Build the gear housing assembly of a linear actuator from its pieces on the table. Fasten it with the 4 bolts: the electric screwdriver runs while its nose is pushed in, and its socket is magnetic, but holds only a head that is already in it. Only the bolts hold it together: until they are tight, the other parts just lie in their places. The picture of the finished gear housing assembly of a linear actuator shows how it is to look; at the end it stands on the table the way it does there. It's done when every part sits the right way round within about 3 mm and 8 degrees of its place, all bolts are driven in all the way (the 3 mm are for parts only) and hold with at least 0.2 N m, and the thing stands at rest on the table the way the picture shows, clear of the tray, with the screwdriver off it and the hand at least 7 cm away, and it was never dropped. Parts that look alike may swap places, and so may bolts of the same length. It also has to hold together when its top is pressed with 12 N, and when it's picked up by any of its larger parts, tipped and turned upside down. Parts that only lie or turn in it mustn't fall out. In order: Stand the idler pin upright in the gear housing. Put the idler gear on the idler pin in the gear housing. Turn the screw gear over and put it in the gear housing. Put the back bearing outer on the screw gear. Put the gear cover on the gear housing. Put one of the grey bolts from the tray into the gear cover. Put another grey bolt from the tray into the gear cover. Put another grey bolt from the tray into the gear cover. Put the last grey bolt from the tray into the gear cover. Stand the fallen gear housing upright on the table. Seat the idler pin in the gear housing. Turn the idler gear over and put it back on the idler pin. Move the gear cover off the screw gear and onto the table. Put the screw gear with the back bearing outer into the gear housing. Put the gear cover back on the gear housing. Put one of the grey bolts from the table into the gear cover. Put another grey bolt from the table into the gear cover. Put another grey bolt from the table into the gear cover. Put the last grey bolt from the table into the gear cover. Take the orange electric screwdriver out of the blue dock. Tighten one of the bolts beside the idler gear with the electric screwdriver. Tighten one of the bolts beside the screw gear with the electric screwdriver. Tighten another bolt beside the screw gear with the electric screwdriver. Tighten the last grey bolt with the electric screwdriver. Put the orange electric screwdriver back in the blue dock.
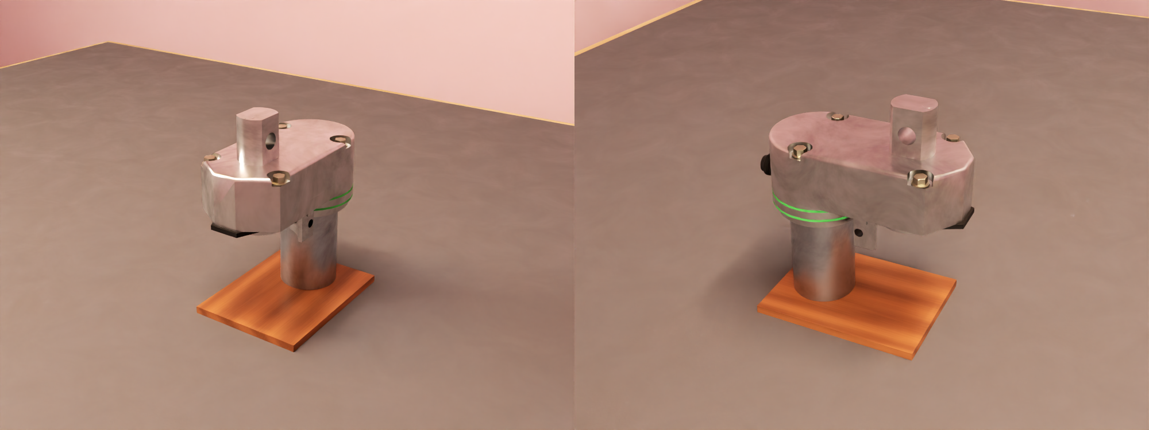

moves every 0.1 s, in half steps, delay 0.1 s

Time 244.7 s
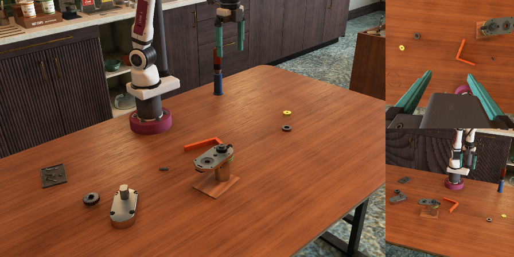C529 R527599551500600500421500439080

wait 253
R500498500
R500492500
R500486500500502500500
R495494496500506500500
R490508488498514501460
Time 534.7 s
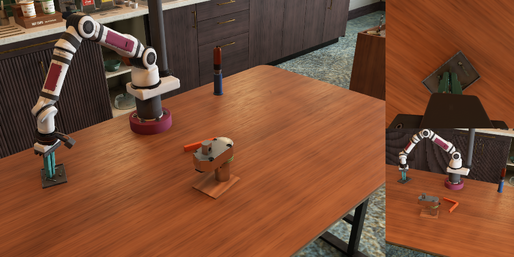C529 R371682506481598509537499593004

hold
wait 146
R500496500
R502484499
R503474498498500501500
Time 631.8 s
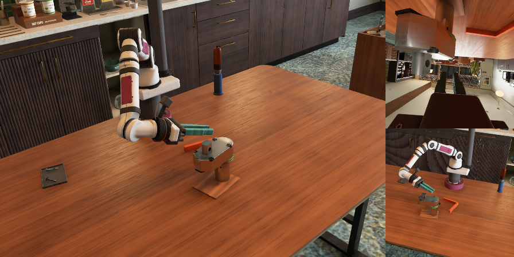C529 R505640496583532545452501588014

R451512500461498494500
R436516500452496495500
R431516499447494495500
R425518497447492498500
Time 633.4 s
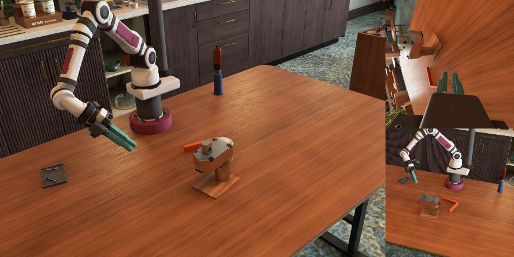C529 R446652496570571500429570502010

R410518500463470523500
R407518499464470525500
R408518501467468526500
R407518502469466526500
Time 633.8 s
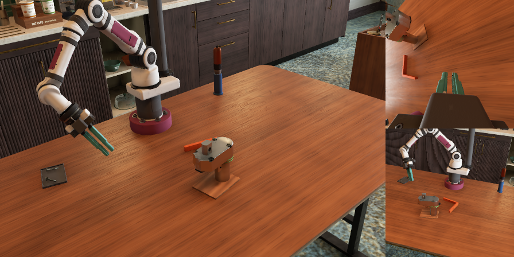C529 R428656496559580493422555469010

R408518504472464527500
R408518504475464528500
R408518504479464527500
R408518504481462526500
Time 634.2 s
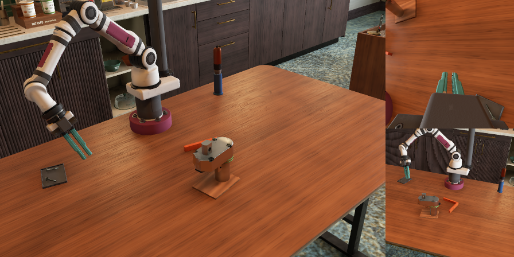C529 R407660497545588488427529437010

R408518504484460527500
R408518504486458527500
R409518502488458526500
R418518502493462523500
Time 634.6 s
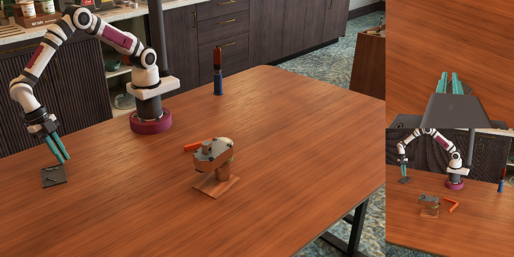C529 R388663498532594489446509416010

R428514502496468519500
R443512503498474515500
R459516502499480513500
R475522502500488507500
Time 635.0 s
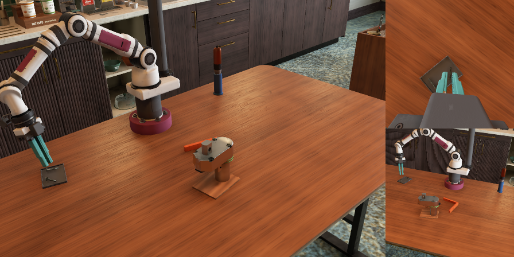C529 R375666499523597492465501406010

R489526497
R499526498499498503500
R502522499
R502516499
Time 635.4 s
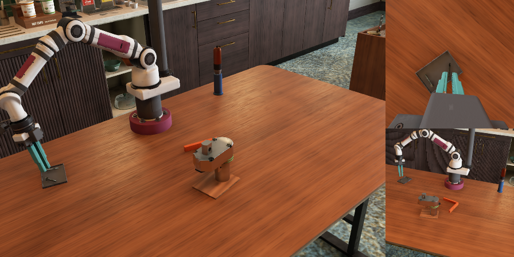C529 R373671499521597493469500405010

hold
hold
hold
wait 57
R500506500
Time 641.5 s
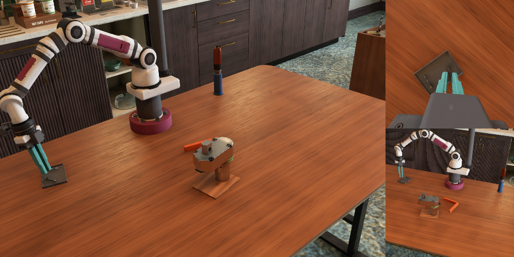C529 R373673499521598493469500405010

R501514502
R501522502
R503528501
R503526501
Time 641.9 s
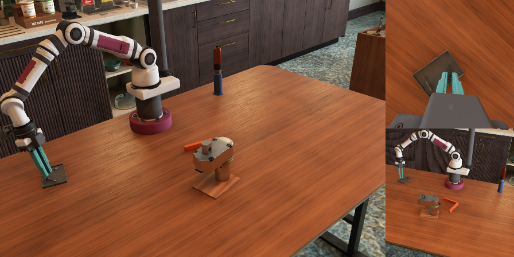C529 R373676499521598493469500405010

R503520501
R502514499
R502510499
R500506500
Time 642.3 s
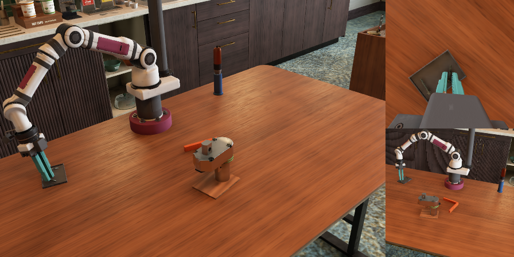C529 R374680499521598493469500405010

R500504500
hold
R500502500
R500502500500500500491
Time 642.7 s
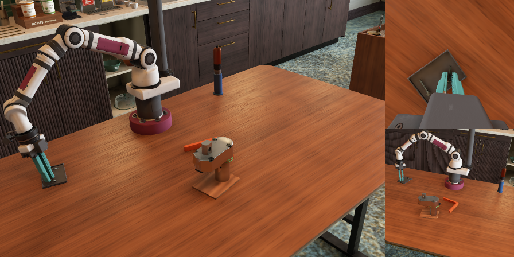C529 R374681499521598493469500405010

hold
hold
hold
hold
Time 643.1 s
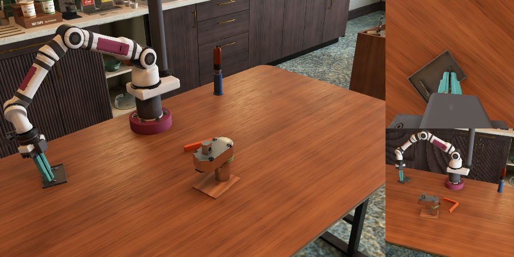C529 R374681499521598493469500405004

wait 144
R500494500
R500484500
R502474499500502500500
R507468500501504497500
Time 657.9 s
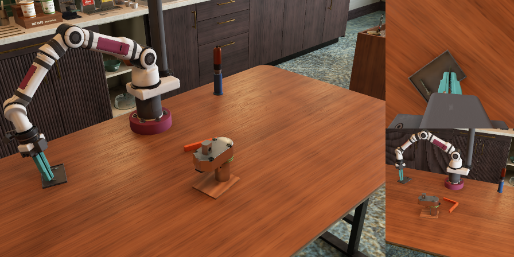C529 R374680499521598493469500405004

R522470498502512492500
R542476492503522489500
R563480487504530483500
R576480485508536479500
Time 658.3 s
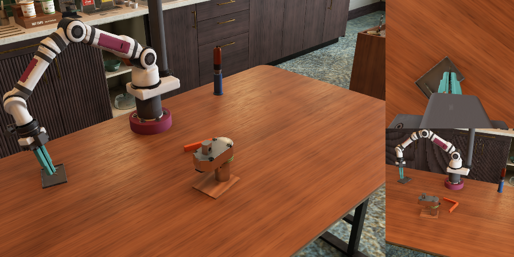C529 R378674498524597492461502408004

R582478484512542474500
R585476485515542474500
R588476485516542473500
R589476487521540473500
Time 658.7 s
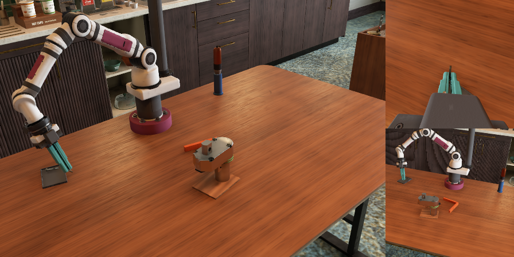C529 R392670495534593490440514421004

R587476488522540472500
R582476488525538472500
R581474487529536475500
R580472488532536475500
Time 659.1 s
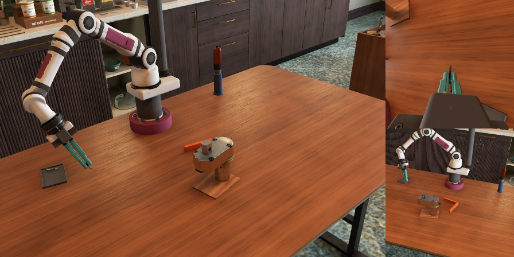C529 R412664492550586492424539448004

R581472489535534476500
R582472491536532475500
R582472491537530477500
R581472489539530480500
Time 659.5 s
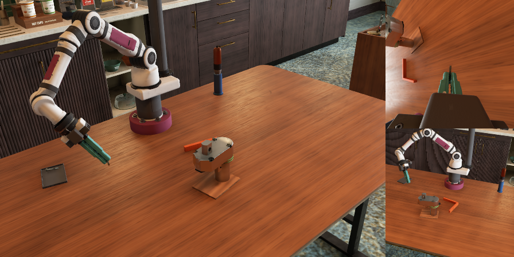C529 R426659490560580498422558475004

R580474488543528482500
R578476489545526481500
R579476491546524483500
R577476492548522486500
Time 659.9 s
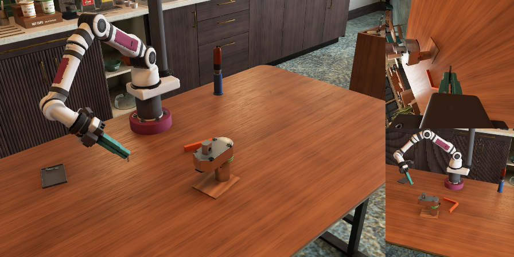C529 R445653487572569508431571514004

R576474490549520488500
R576474490550520490500
R578474489551518491500
R578476489552516493500
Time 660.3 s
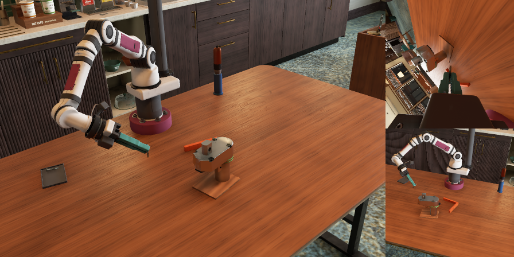C529 R459649485578560518439566544004

R576478490554514497500
R574476489554512499500
R572474490554512499500
R570474491553510502500
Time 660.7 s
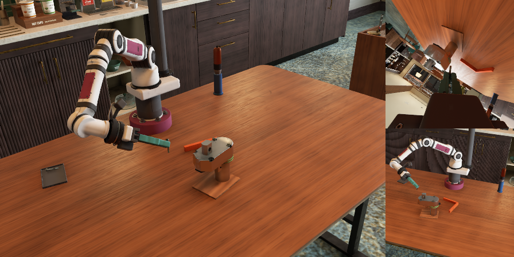C529 R476644483582547532447542574004

R561478492549508502500
R551484494543506504500
R539490494533504503500
R530494495525502503500
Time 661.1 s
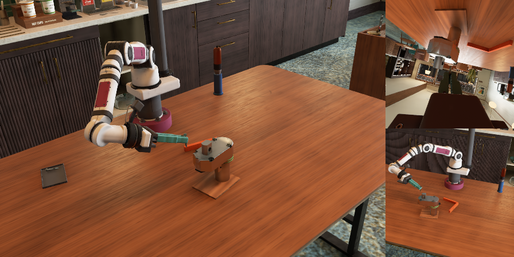C529 R489639482583536543451512586004

R520504497517502501500
R512514500
R506520499503500501500
R502520499
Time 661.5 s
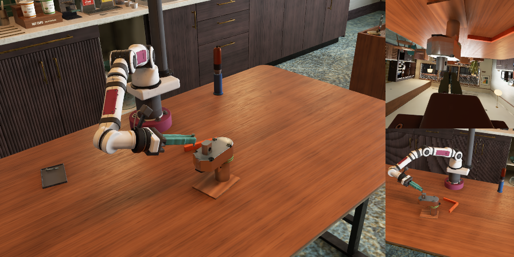C529 R493639481583531546451500587004

R500516500
R498508501500502500500
hold
R500500500
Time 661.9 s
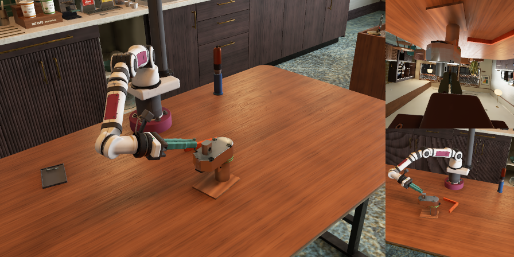C529 R494643481583531546452499587004

hold
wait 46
R502502499
R500506500
R501510502
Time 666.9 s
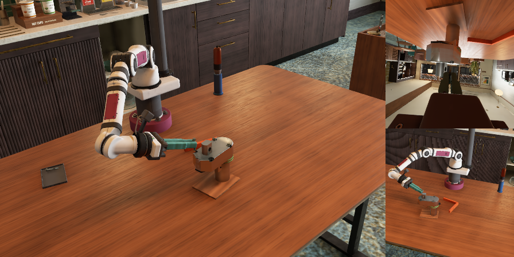C529 R494643481583531546452499588004

R500510500
R500510500
R498508501
R500506500
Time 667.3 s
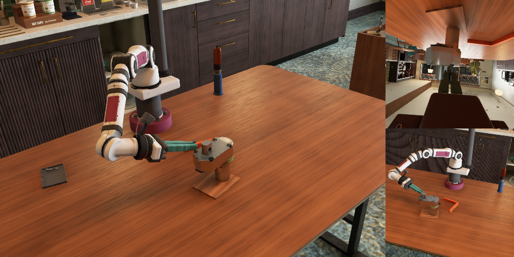C529 R494645481583531546452499588004

R500504500
R500504500
R500504500
R500504500
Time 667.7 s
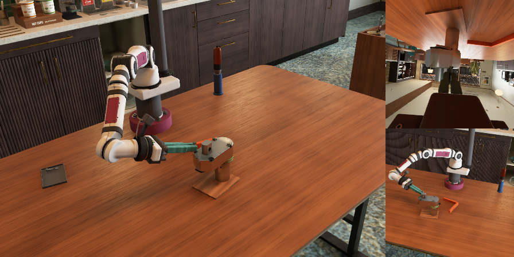C529 R494646481583531546452499588004

R500504500
R500504500
R500504500
hold
